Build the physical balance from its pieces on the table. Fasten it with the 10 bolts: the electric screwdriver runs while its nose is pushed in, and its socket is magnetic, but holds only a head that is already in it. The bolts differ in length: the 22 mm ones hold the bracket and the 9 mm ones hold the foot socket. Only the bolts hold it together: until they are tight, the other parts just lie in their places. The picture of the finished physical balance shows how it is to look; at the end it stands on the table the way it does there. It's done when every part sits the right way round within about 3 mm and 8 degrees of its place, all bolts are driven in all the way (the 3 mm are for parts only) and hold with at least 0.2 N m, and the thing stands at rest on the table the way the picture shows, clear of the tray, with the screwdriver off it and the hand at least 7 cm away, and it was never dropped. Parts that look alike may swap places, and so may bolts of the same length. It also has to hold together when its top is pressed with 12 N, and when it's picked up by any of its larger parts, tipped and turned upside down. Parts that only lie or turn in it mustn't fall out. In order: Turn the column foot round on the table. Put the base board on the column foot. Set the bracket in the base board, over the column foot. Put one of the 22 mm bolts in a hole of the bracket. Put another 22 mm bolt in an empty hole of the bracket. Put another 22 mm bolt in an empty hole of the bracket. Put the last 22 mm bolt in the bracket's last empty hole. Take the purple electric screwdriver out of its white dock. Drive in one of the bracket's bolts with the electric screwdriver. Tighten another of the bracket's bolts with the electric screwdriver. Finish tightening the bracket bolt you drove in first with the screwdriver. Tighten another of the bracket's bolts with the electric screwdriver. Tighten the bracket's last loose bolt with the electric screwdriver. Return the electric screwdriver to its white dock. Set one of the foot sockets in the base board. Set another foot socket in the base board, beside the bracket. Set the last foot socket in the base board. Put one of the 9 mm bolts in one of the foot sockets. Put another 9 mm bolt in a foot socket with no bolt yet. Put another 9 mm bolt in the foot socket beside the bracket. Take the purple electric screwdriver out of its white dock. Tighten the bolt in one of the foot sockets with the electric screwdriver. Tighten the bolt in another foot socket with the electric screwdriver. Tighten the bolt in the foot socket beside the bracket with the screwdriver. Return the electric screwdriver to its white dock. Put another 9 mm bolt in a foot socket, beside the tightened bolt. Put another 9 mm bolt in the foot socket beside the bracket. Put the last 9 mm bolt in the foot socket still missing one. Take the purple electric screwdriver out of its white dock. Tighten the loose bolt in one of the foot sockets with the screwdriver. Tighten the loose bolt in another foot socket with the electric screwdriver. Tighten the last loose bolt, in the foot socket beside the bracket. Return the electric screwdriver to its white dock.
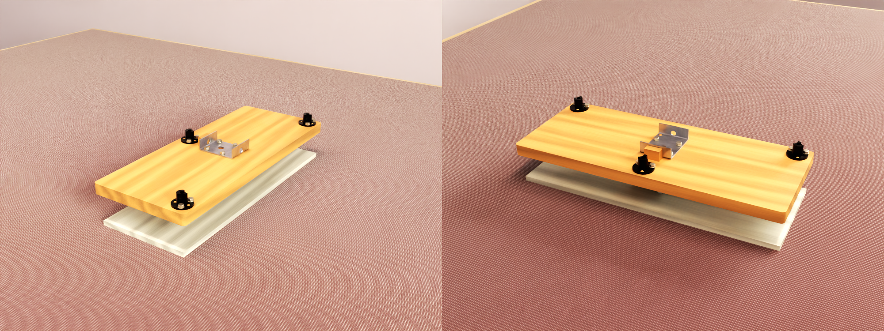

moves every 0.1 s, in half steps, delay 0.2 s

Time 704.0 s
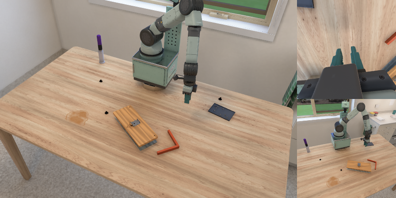C542 R563759540501600500466500406024e556631584

R593518531508480529500e600586575
R591520531507482531500e593600576
R591526534507484531500
R588528537506484529500e547582529
R585534537503484530500e530574503
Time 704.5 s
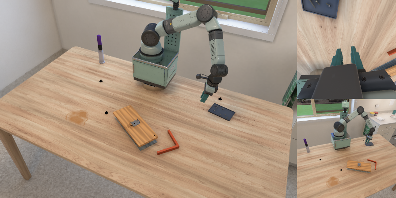C542 R587764549472596505483500402024e583652604

R582538534503484530500e525580493
R574548532503486527500
R562556530501490523500
R546558523501492517500
R526554513
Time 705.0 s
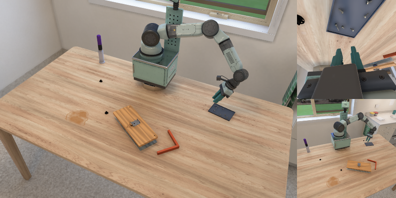C542 R608774558448585502496500400024e593675607

R510538504500498503500
R501518501
R501504501
hold
hold
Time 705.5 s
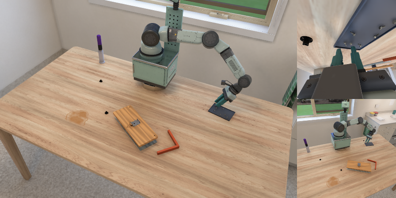C542 R613783560442581500499500400024e595692606

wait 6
R500500500500500500495
hold
R500500500500500500495
R500500500500500500495
R500500500500500500494
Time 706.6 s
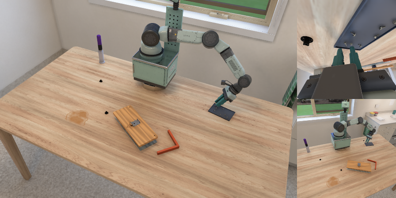C542 R613783561442582500499500400019e595692606

hold
hold
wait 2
R501508499
R501516499e501520501
R501520499
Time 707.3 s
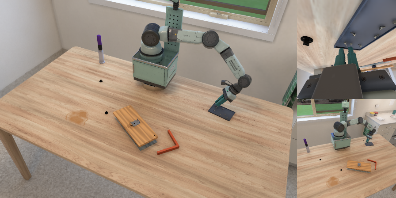C542 R613784560442582500499500400011e595692606

R501516501
R500510500
hold
hold
R500500500500500500497
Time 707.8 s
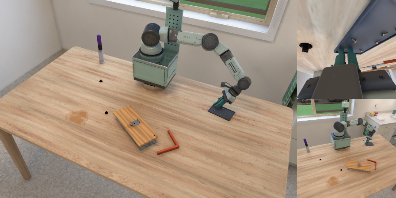C542 R613787560442582500499500400011e595696606

R500500500500500500497
R500500500500500500497
R500500500500500500497
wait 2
R500500500500500500497
hold
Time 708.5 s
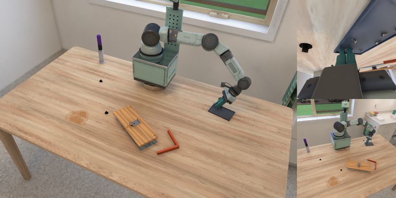C542 R613787560442582500499500400007e595696606

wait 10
R500494500
R499480499
R491462495
R471448484500504500500e497438500
R449442475500506500500
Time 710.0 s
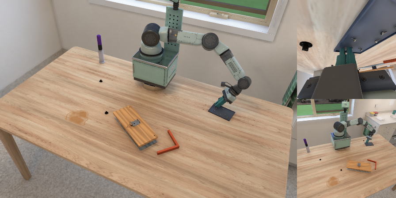C542 R613786560442582500499500400006e595695606

R428448466500508500500
R415458466500510500500e490442499
R406464463500512500500e492456500
R405470465500512500500e494474503
R403478463501512501500e497488500
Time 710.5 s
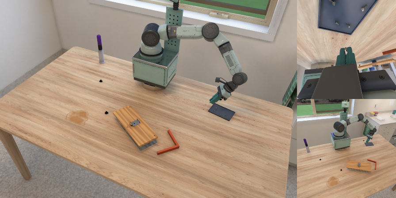C542 R599773554443582504493500400006e594678606

R402484465500512503500e500502500
R399486468499512501500e501508496
R402488470500512500500e499510489
R400492471500514500500
R395496472499514501500
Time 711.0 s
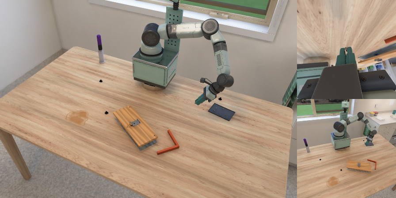C542 R573767545443582510482500402006e593675606

R396498475499514501500
R400500476500514500500
R398504478500514500500
R396508478501516501500
R400514479501516501500
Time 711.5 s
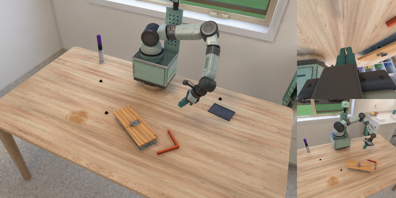C542 R547766537445582517470500405006e590674596

R398520478499516501500
R400526479499514501500
R406534482500514500500
R410548480500514500500
R426556484500510500500e457538437
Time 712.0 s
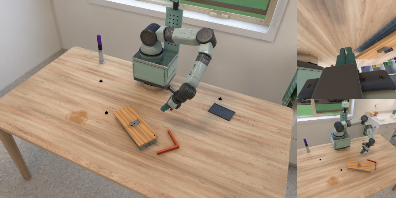C542 R520770532448581525457500410006e582678578

R448558488500506500500
R473550494
R490538499499502501500
R497524500
hold
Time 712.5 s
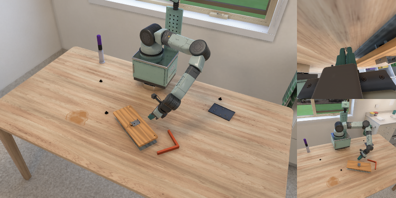C542 R504784528450581530450500414006e572688564

hold
hold
hold
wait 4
R500504500
R501508499
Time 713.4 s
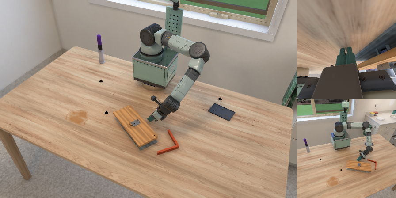C542 R503787528450581529449500414006e572690563

R500508500
hold
hold
hold
hold
hold
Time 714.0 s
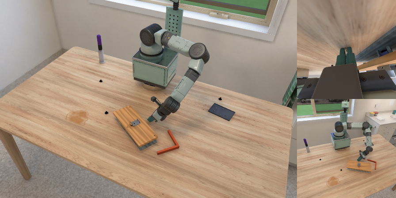C542 R503788528450581529449500414006e572691563

hold
hold
R501500499500500500505
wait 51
R499492501
R499480501
R500468500503500506511
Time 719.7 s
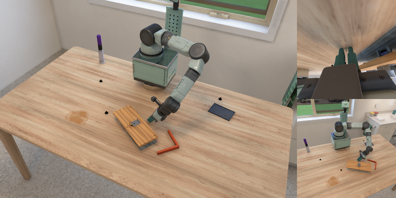C542 R504788528450581529449500414011e572691563

R501458499511500518500
R501464499518500530512
R501486499524500539500e514590518
R503508500521500536500e506602514
R501524501514500523500
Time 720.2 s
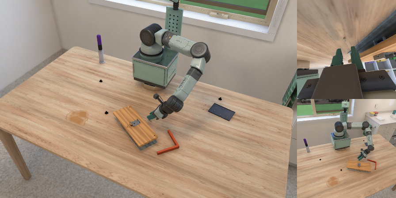C542 R504780528441573535449500414024e575694566

R499524501
R499514501
hold
hold
hold
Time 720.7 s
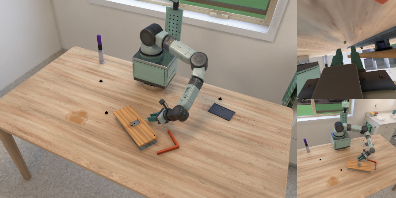C542 R504784528430558541449500414024e575709568

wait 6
R500504500501500501493
R500510500
R500516500500500500493
R500516500500500500494
R499514499
hold
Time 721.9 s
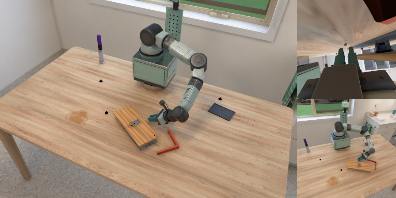C542 R504785528429557542449500414013e574711568

hold
R501500499499500499496
hold
R500500500500500500497
hold
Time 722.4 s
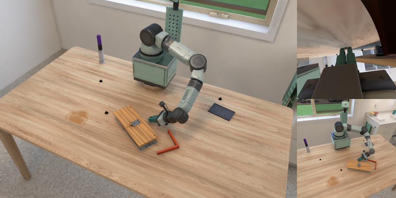C542 R504787528429557542449500414007e574712567

hold
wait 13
R500492500
R500478500
R499460499497502494500
R494442495492504488500
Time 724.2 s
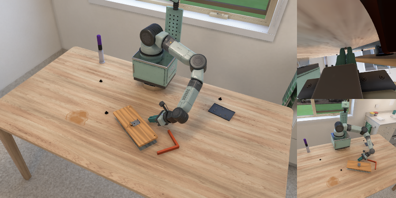C542 R504787528429557542449500414006e574712567

R487434488485508478500
R479432481476514464500
R475440477468518455500
R472452474462520452500
R472466474460518452500
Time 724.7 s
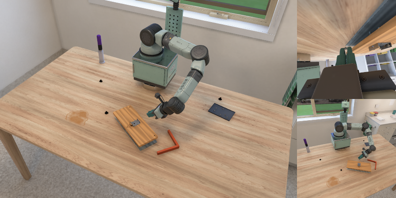C542 R501773525442572538444500417006e573693565

R471472476458518454500
R469478475455518454500
R472486474454518455500
R472492474454518458500
R470498473451518458500
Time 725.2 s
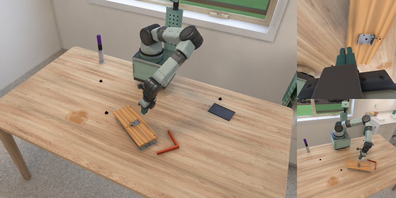C542 R494764519485598513430498428006e554661556

R470506473450518460500e373458479
R472518474452516464500
R475528480459514474500
R482538487472510483500
R493538493484504491500
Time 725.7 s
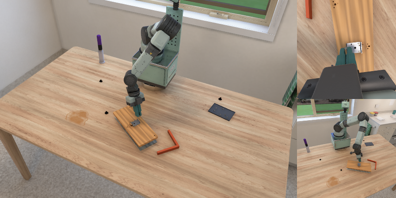C542 R486764512519593470419498441006e522646551

R499530499
R500520500499500499500
hold
hold
hold
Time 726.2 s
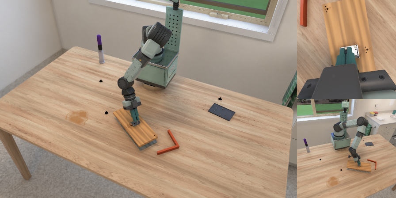C542 R484772510525586456416497445006e514654545

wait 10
R503500500
R503502500
R500504500
R500504500
R500504500
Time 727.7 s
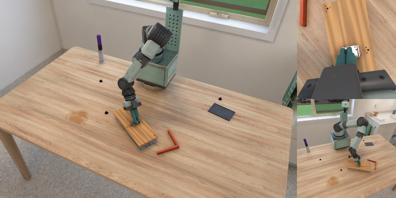C542 R484773510525586456416497445006e514654545

R500506500e506510497
R500506500
R500504500
R500502500
hold
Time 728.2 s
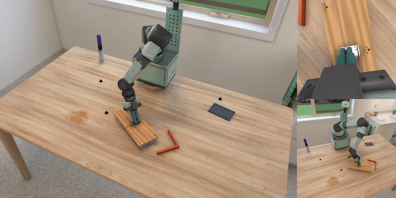C542 R484774510525586456416497445006e515656544

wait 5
R500500500500500500504
hold
hold
hold
hold
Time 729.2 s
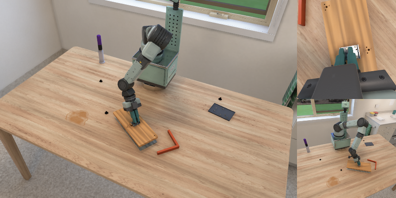C542 R484774510525586456416497445010e514656544

hold
hold
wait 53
R500486500
R499468501
R489444506500502500500
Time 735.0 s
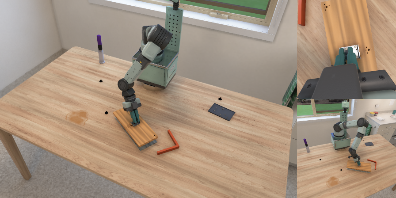C542 R484774510525586456416497445010e514656544

R477426514503506500505e497438536
R459420525504510501500
R444424535504514501509
R430432544504518501500
R423440549506520503506e475456534
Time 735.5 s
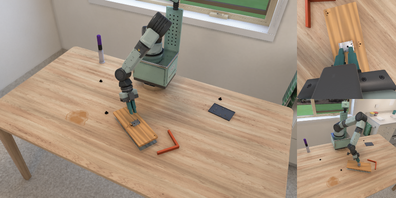C542 R478758514522587457414497450019e514643551

R423450554506520503500
R422458562506522503506
R424464563507522501500e473476524
R422466564509524502506
R425468567509524502500
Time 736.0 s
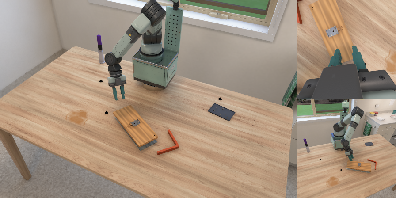C542 R458744528513589457406497466031e506632561

R428472570507524501505e472486515
R430474577507524501500
R434478578507524501505
R434480584508526500500
R435480586508526500506e468498509
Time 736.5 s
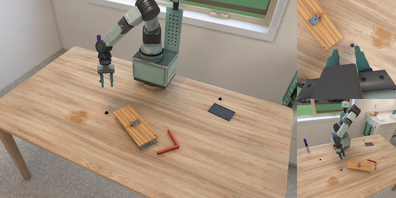C542 R439736546503592462401498487047e499627566

R439482588508526500500
R446484586508526500503
R447484590508528500500
R450486590508528500500
R452488594510528498500
